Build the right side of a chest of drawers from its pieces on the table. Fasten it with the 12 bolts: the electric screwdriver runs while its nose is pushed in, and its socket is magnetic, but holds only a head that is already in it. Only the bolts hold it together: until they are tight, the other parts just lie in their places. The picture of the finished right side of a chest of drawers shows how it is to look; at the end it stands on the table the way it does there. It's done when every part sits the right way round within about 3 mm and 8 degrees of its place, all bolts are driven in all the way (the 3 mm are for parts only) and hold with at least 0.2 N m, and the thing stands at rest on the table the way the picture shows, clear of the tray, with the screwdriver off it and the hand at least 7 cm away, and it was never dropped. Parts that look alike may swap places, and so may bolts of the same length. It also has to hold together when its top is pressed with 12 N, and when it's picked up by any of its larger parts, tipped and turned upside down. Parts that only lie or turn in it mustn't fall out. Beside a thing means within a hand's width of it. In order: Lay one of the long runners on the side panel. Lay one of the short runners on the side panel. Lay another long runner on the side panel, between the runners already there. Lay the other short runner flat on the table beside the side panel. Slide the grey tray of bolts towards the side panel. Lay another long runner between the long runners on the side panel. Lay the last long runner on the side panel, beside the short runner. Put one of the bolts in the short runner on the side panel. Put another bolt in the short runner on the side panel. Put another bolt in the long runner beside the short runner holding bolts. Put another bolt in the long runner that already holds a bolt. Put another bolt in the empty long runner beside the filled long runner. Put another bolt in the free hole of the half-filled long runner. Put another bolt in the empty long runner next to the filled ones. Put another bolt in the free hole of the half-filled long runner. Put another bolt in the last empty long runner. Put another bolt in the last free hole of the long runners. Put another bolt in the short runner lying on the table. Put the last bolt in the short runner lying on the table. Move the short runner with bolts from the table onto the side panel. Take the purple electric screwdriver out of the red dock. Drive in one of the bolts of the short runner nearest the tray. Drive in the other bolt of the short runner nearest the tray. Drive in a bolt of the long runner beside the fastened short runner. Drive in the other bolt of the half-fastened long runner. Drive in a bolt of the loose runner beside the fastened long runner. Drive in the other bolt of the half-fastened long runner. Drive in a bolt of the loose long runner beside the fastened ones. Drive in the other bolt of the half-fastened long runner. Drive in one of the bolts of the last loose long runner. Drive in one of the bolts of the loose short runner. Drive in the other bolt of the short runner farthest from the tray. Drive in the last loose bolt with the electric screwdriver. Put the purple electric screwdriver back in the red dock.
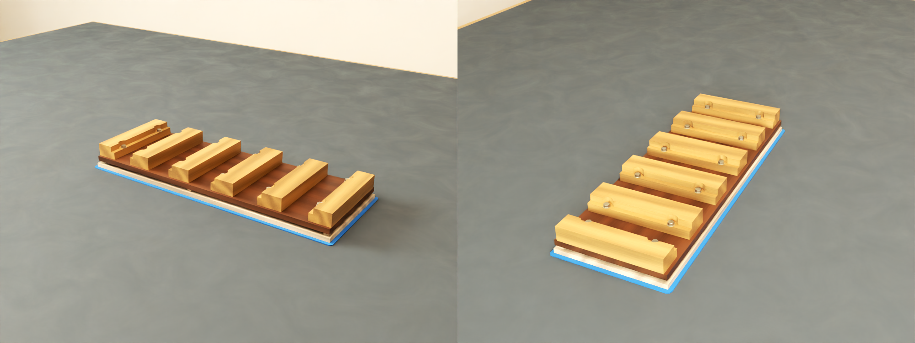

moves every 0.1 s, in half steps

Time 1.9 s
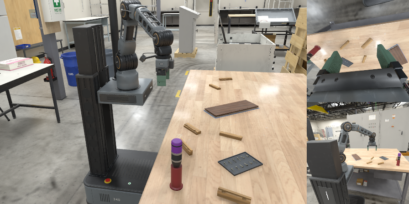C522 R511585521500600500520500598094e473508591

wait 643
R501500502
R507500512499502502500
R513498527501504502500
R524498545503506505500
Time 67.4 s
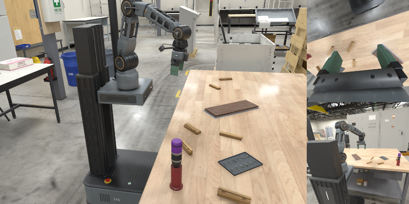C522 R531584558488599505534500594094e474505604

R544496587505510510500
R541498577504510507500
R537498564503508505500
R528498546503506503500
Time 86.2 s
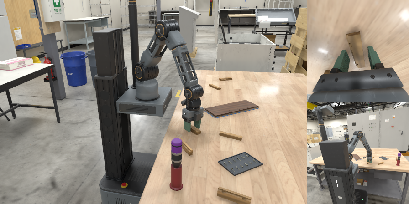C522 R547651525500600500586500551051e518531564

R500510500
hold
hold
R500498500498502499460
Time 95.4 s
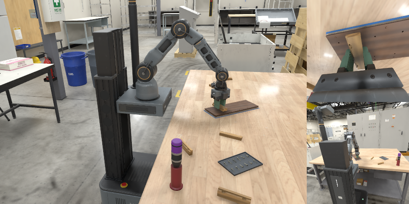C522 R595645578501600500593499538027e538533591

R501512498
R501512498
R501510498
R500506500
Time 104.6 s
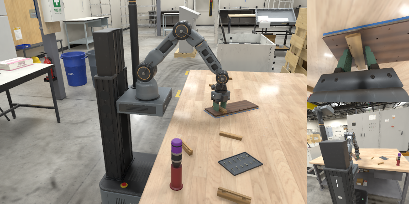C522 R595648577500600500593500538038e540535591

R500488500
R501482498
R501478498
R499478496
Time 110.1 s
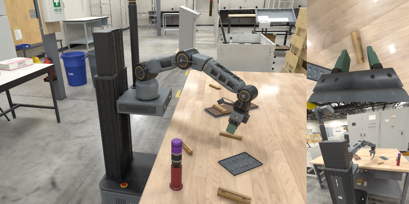C522 R591643506478597514553499585047e543566553

R497534503
R498530501
R498522501
R498512499
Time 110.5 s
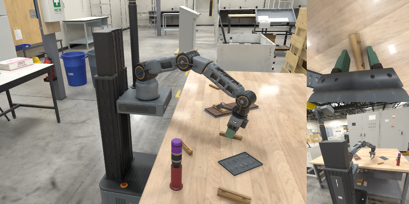C522 R590650507478597514553499585047e544568553

R500506500
hold
R500502500
R500500500500500500460
R500500500500500500460
R500500500500500500460
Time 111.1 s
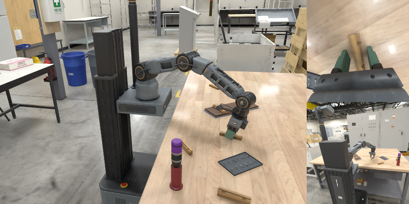C522 R590651507478597514553499585047e544569553

hold
hold
R500500500500500500462
hold
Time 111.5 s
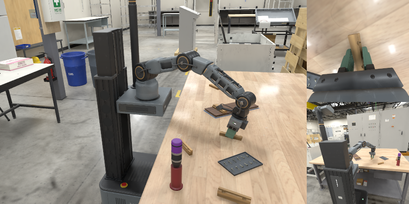C522 R590651507478597514553499585024e544569553

hold
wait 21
R500496500
R500492500
R499486502
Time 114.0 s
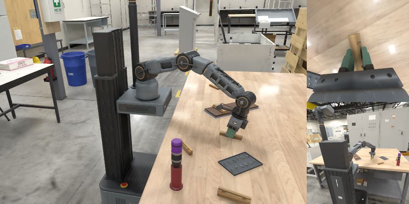C522 R590650507478597514553499585024e544568553

R499486502500498500500
R506484508500492500500
R513484521500482500500
R522482536500470500500
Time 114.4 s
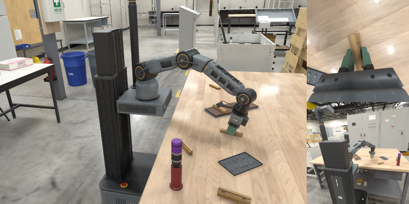C522 R591647508478597513549499587024e544566554

R534482554500458500500
R544486568500446500500
R547490577498440499500
R550494582498436499500
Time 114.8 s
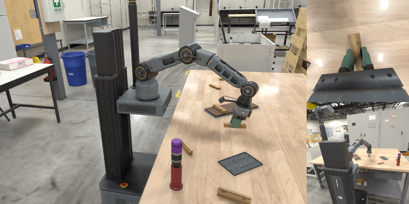C522 R600644522475597503513500599024e548560563

R553494581500436500500
R554496582500436500500
R555496580500436500500
R552496583500434500500
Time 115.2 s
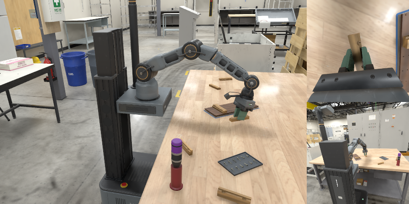C522 R611643539476597491467500594024e553558574

R549496584500436500500
R549494584500436500500
R551492585501436498500
R552492583501436498500
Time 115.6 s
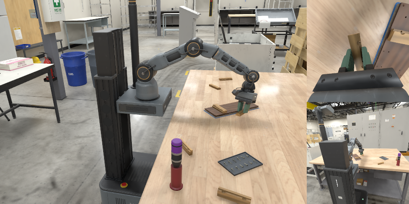C522 R620642554481597482432500573024e556557585

R553494581500436500500
R554496582498434499500
R554496582500436500500
R554494583501436498500
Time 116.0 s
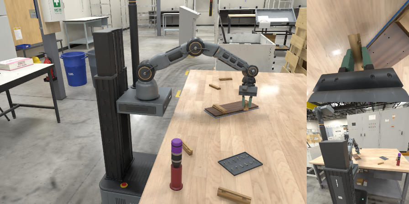C522 R633641574493597475404501528024e559558595

R556496584501436498500
R554496583501436498500
R549498578500440500500
R543502565500448500500
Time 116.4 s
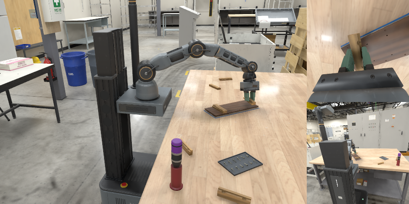C522 R644640591505597475401501483024e561563603

R531508549500460500500
R519512533501474498500
R511512518501486498500
R504510507
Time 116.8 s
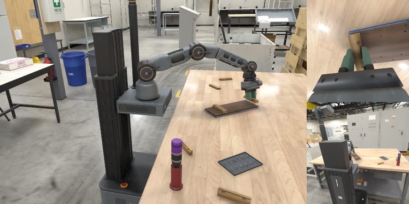C522 R649642598511597476407501463024e563567607

hold
R498502499500500500500
hold
R501500498
hold
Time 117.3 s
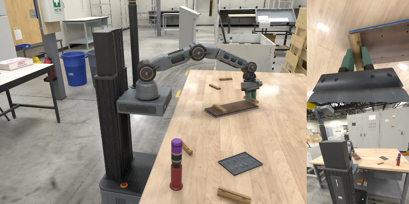C522 R649643598511597476407501462024e563567607

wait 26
R500502500
R501506502
R501512502
R501514502499498502500
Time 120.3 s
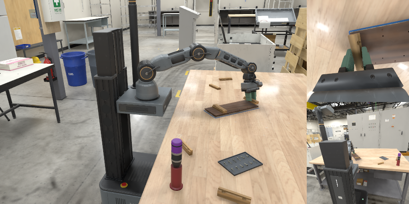C522 R649644599511597476407501462023e563568607

R500512500
R500510500
R501508498
R502506499
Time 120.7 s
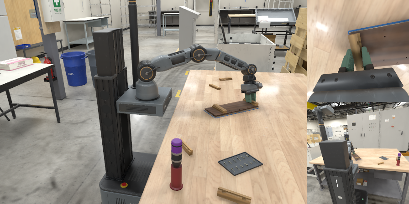C522 R649646599510597476408500461023e564570607

R500504500
hold
R499504502
R502502501
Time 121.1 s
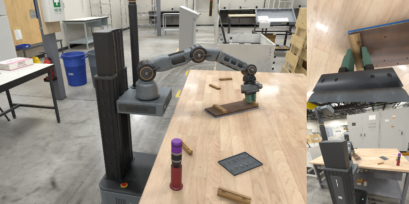C522 R649647599510597476408500462023e564570607

hold
hold
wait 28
R502502501500500500514
R502500501500500500511
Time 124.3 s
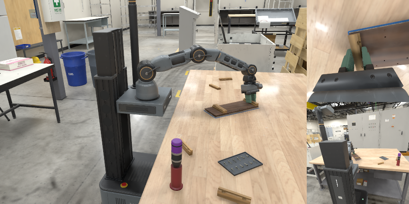C522 R649647599510597476408500462023e564571607

hold
hold
hold
hold
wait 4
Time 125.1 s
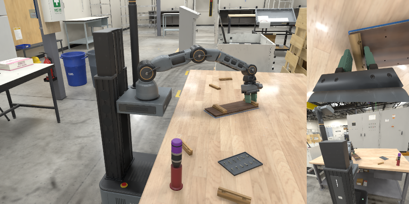C522 R649647599510597476408500462034e564571607

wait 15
R500498500
R499492502
R499486502
R500478500
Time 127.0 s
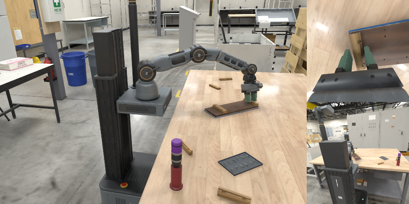C522 R649645599510597476408500462034e564570607

R500476500
R499480504
R495488515502500501516
R486490531
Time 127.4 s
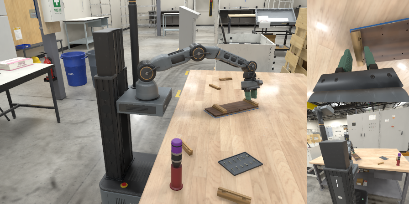C522 R649641600510597477408500462034e563568607

R478490552504498501500
R469490574505498504500
R462494589507498504500
R457498598507498504500
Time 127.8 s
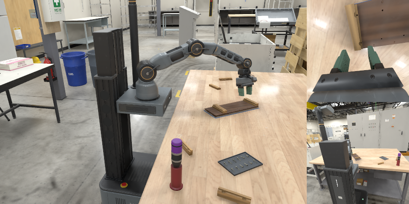C522 R643640614509598480408500461050e560561613

R457500600509498505500
R457500600509498505500
R457498598510500503500
R459500594508498502500
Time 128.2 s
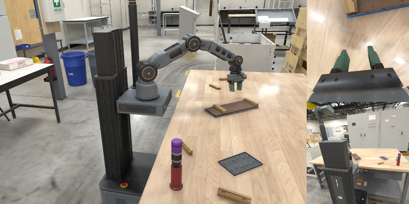C522 R634640635507599486409500460050e556557621

R460502595507498504500
R462500595509498505500
R462500597509498505500
R459502598509498505500
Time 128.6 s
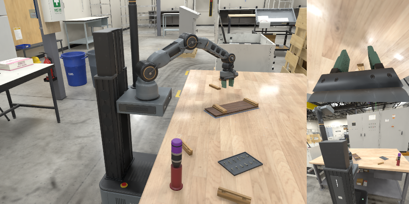C522 R626640655504600491409500458050e553556630

R459506600507498504500
R459504598507498504500
R460502595510498503500
R466500584508500502500
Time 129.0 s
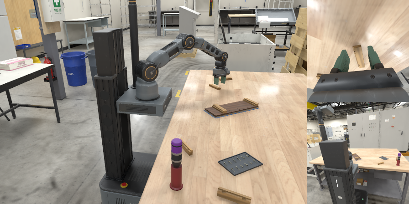C522 R619640673502600496410500457050e550558638

R474498565505500504500
R481498547505498504500
R488500526
R495500511
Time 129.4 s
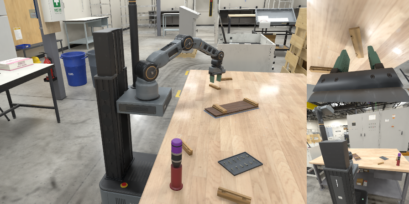C522 R614640686500600500410500456050e548560642

hold
hold
hold
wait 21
R500504500
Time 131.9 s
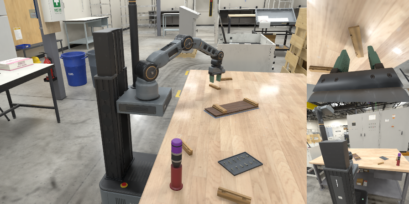C522 R613640686500600500410500456050e548560643

R500510500
R500520500
R500528500
R502534499
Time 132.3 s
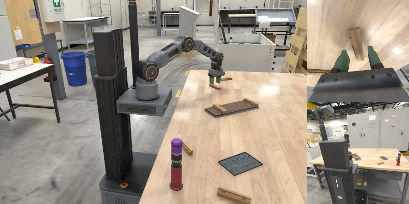C522 R614645687500600500410500456050e549561643

R504534499
R502530499
R502522501
R500516500
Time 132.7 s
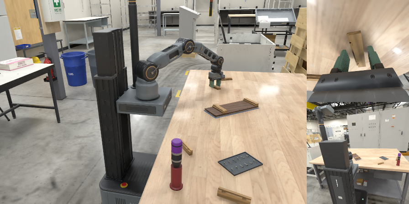C522 R614650686500600500410500456050e550565644

R500510500
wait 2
R501500498500500500460
R501500498500500500460
R500500500500500500460
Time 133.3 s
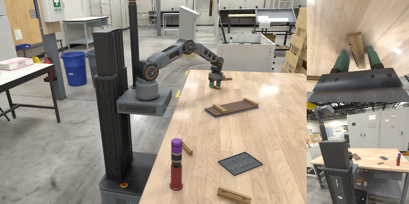C522 R614652686500600500410500456050e550566644

hold
R500500500500500500460
R500500500500500500467
hold
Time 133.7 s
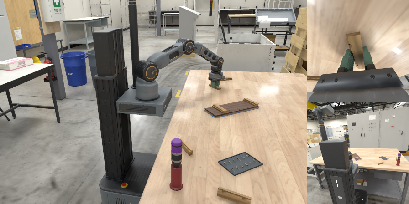C522 R614652686500600500410500456027e550566644

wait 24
R500496500
R500492500
R499488498500502500500
R499486496
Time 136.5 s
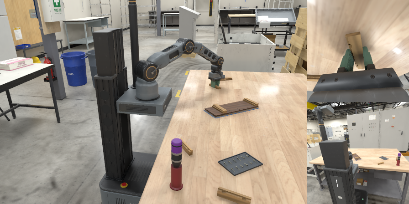C522 R614650686500600500410500457027e550565644

R501484490500508500500
R502482480499518502500
R502482465498530501500
R503484451497544503500
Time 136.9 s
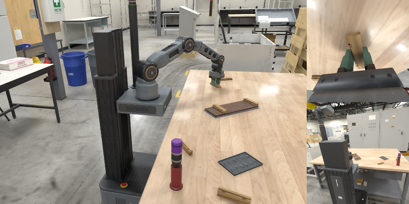C522 R614647682499600500405499468027e550561641

R504488440497554503500
R504492434497560503500
R505494430497564503500
R505496428495564503500
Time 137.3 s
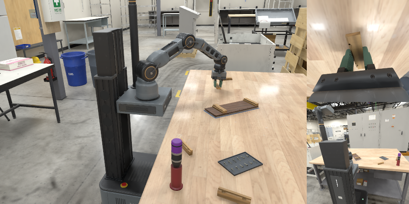C522 R615645669496600499401496510027e550556635

R507496429495564503500
R505498430496564501500
R504496432496564501500
R504496432496564501500
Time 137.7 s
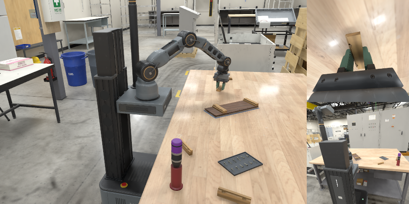C522 R616644654494600498416496554027e551552628

R505494430498564501500
R505496430498564501500
R507496431496564499500
R506496433496564499500
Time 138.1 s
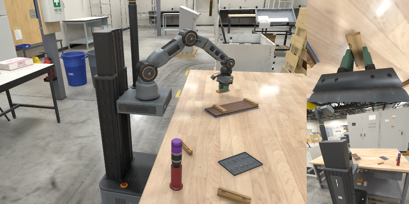C522 R617644640493600499449498586027e551549621

R506494433496564499500
R504494432496564499500
R507496431496564499500
R508498431496564499500
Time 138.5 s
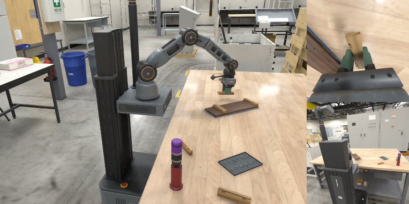C522 R618643628493600499488500599027e551547614

R508496431497564497500
R508496431497564497500
R507496431497564497500
R506496433499564498500
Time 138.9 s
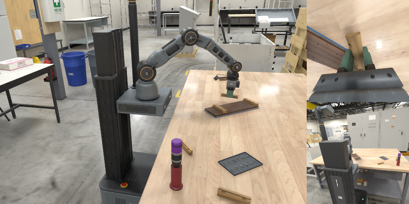C522 R620642611495600500540502592027e552546607

R505494435499564496500
R504494432497564495500
R506498433497562495500
R507500437499558496500
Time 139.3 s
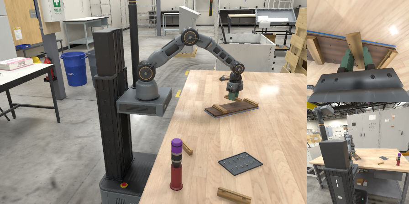C522 R621641597498600500576501565027e551545600

R506504447499550498500
R506508460499538498500
R503512476499524498500
R502512488501512498500
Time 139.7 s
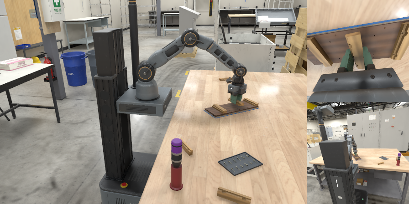C522 R622643589500600500592500540027e551546596

R499508496500504500500
hold
hold
R500500500
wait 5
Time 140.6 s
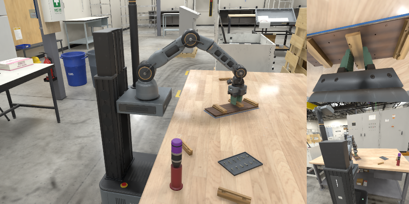C522 R622644588500600500592500538027e552547596

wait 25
R500502500
R500504500
R500508500
R501510502
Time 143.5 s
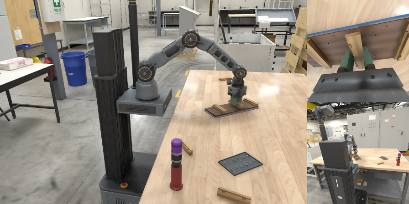C522 R622645588500600500592500538027e552547596

R501512502
R502512501
R500510500
R500508500
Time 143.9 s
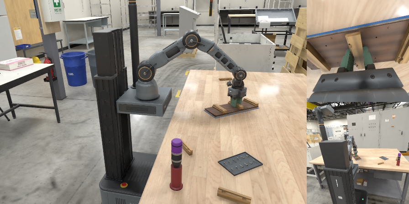C522 R622647588500600500592500538027e553548596

hold
R500504500
hold
R500504500
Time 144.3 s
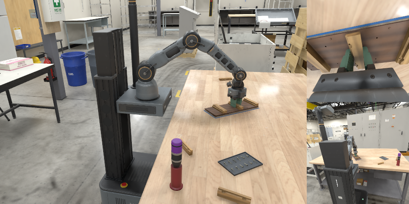C522 R622648588500600500592500538027e553549596

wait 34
R500502500500500500514
R500502500500500500510
hold
hold
hold
hold
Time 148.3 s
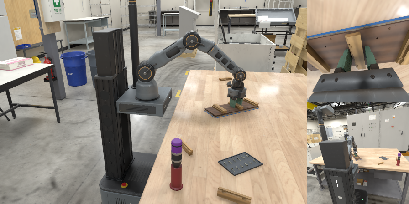C522 R622648588500600500592500538037e554549596

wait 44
R500496500
R498490499
R498484499
R500478500
